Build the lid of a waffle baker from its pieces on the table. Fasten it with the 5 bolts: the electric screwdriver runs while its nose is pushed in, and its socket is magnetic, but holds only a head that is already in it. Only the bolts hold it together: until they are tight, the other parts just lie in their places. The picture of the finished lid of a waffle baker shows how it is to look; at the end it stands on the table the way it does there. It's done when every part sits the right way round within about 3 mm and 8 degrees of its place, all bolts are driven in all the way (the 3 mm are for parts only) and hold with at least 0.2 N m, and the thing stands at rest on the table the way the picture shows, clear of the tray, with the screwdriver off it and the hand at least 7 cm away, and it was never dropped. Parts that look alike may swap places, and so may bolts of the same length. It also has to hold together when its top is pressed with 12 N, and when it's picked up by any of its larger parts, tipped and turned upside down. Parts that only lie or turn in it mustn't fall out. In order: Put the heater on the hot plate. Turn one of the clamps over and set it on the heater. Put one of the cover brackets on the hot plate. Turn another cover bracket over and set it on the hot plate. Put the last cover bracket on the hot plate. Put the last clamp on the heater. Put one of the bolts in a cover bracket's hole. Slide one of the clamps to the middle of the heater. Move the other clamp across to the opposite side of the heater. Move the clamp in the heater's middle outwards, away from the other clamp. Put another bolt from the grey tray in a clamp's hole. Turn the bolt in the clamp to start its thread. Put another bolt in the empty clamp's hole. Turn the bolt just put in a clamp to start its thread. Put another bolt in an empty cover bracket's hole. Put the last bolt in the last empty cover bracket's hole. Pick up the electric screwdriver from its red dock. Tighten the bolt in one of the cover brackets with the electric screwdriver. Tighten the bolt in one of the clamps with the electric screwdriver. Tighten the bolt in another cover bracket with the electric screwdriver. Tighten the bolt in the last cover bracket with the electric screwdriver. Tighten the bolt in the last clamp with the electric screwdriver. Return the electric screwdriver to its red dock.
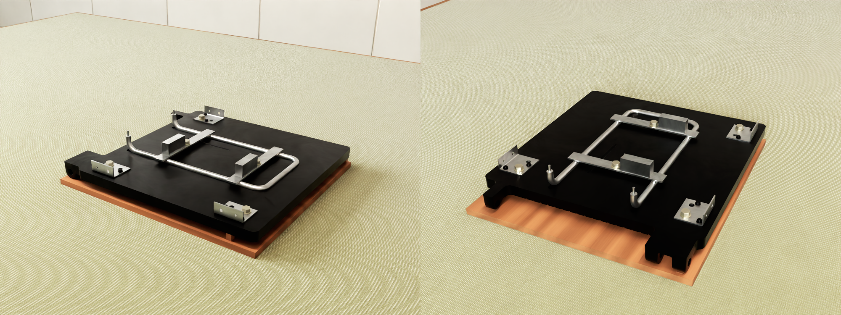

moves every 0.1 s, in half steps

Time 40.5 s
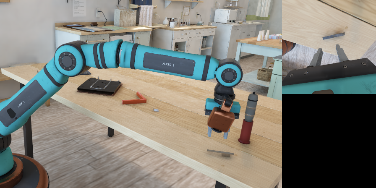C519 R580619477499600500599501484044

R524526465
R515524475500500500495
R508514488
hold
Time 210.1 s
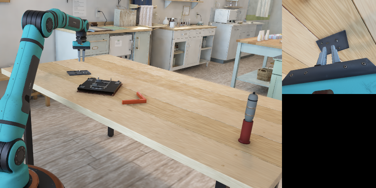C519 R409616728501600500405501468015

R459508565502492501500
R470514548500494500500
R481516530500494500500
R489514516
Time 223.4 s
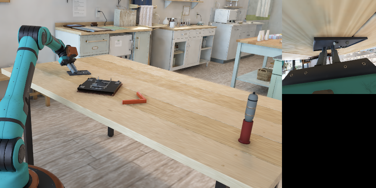C519 R401636726562564454559500581015

hold
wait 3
R499496498500500500485
hold
hold
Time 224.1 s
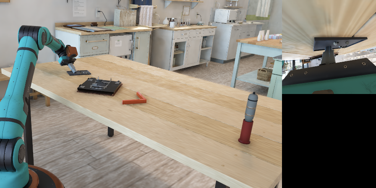C519 R400636726562564454559501581000

hold
hold
hold
hold
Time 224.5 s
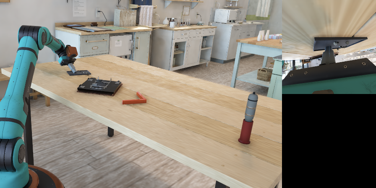C519 R400636726562564454559501581000

hold
hold
R501498498
R501498498500500500515
hold
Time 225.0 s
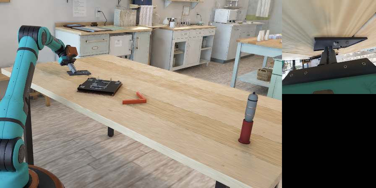C519 R400636726562564454559501581013

hold
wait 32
R501492496
R501484496502500501500
R501472496509502511500
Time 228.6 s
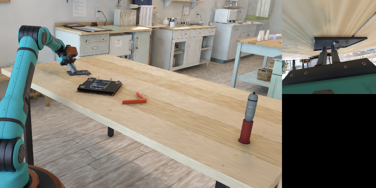C519 R401635726562564454559501581015

R505462497518504524500
R511456497529510537500
R516452496535514545500
R518454495539520546500
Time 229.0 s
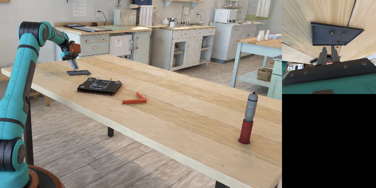C519 R402629725547580462563500578015

R522452496541522547500
R522456496541524545500
R524456496544524544500
R524464496543524539500
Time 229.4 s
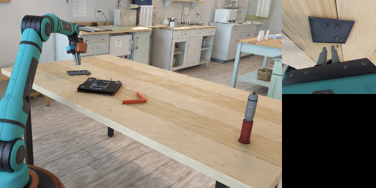C519 R405623725522595477571500570015

R524470496540522534500
R518484497530518525500
R511500497518510516500
R505506497
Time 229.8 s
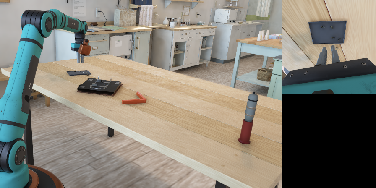C519 R409619725501600498580500560015

hold
hold
hold
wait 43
R501496498500498500500
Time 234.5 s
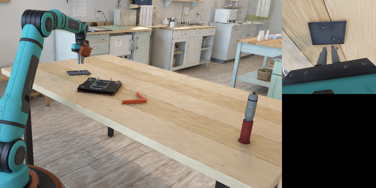C519 R410620725500600499580501560015

R501484498500482500500
R501474496501464498500
R502470499499446498500
R502478499495436495500
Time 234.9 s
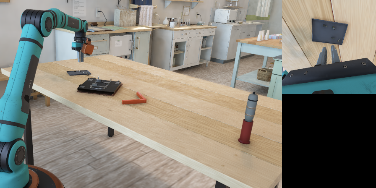C519 R410617725501600499568500573015

R502490501494432492500
R501498502494430490500
R502500501497430489500
R502502501497430489500
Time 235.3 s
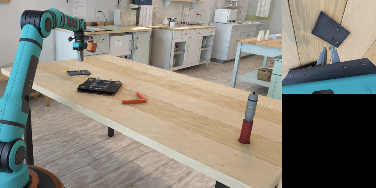C519 R410616726508600497527501596015

R502504499499430487500
R502504501499430487500
R502502499501432488500
R502502501503432488500
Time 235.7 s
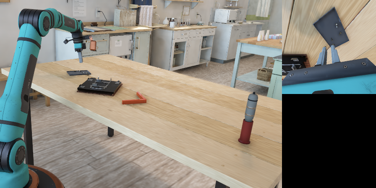C519 R410618726516599502484501599015

R502502501505432489500
R502504501505430489500
R502504501505430489500
R502502501507430490500
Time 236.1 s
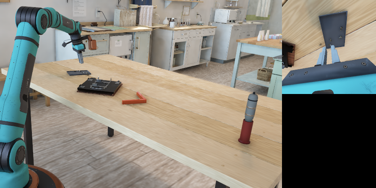C519 R411619727519598510449501586015

R502500501508430492500
R502502501510430493500
R502504501510430493500
R500504500512432493500
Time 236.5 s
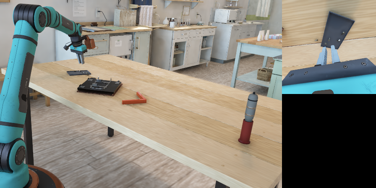C519 R411620727516596525415501552015

R500504500512432495500
R500504500511432497500
R502502499513430499500
R502504501513430499500
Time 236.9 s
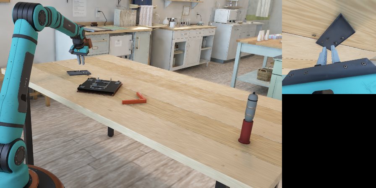C519 R411621727505593536401500513015

R502502501512430501500
R502502501512430501500
R502502501513430504500
R502504501513430504500
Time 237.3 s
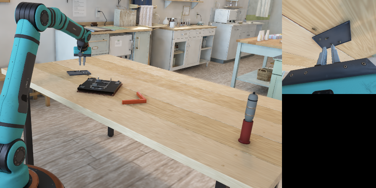C519 R411622728488590541405500470015

R504504501511430505500
R502504501510430507500
R504502501510430509500
R502502501510430509500
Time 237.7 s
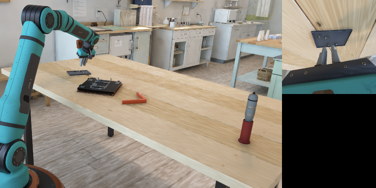C519 R411623728467587537425500433015

R502504501507430510500
R502504501507428510500
R502504501505428512500
R502504501505430512503
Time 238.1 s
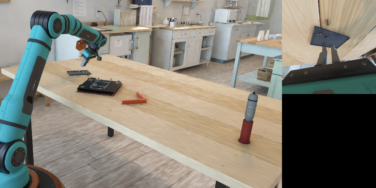C519 R412625729449583523460501408015

R500504500503430513500
R500504500501430513496
R502508501500430515500
R502510501499432518500
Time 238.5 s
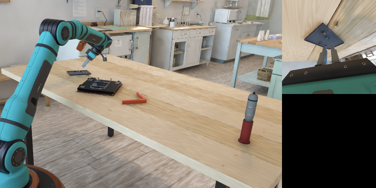C519 R412626729438578500502501400014

R501514498495436524500
R501516498492444527500
R499518498490458526500
R499514498492474523500
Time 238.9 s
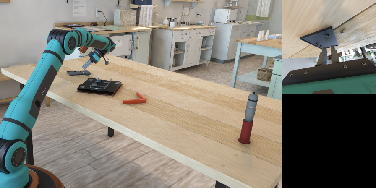C519 R412629730430568477532501405014

R499508496494486515500
hold
hold
hold
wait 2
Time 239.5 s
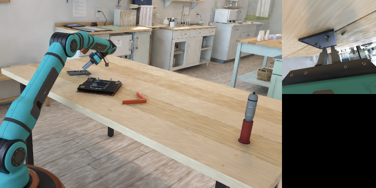C519 R412630730428564472536500407014

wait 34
R501504498
R502518499
R502528499
R502530499
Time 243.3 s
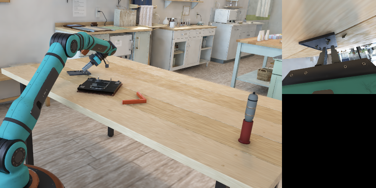C519 R413633730428564472536500407014

R501520498
hold
hold
hold
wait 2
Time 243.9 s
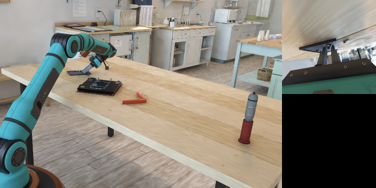C519 R413636730428564472536500407014

R501496498500500500486
hold
hold
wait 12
R501486496501502498500
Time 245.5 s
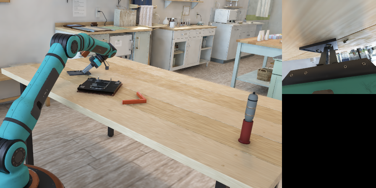C519 R413636730428564472536500407006

R502472494502504494500
R505454483504516485500
R510446472510528474500
R518446457509544467500
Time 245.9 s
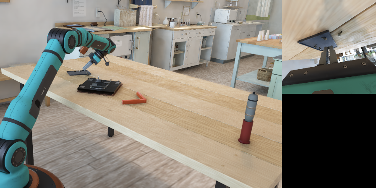C519 R414629727433572482526499403006

R525456449507556467500
R528472446504564470500
R528482444501568473500
R528488444499568475500
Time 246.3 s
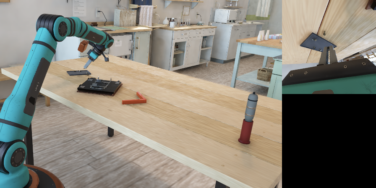C519 R418625718444583507487499401006

R529490442496570476500
R529490442494570477500
R527490441491570479500
R527492441491568481500
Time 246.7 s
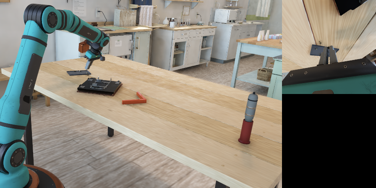C519 R423624708462590523447499415006

R527492441488568482500
R525492441486568484500
R523492442483568485500
R523494442481568486500
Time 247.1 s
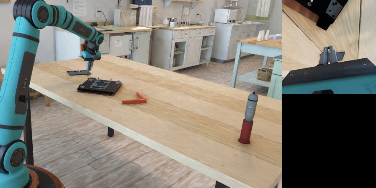C519 R427623698481595527417499444006

R525494441480568488500
R526494439480570490500
R526490439479570492500
R527490441479568494500
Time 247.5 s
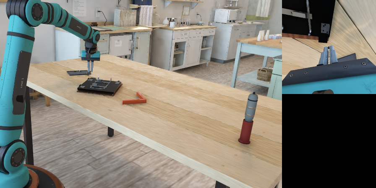C519 R432622688496598519401500484006

R527490441478568498500
R527492441477568500500
R525494441477568502500
R527492441478568504500
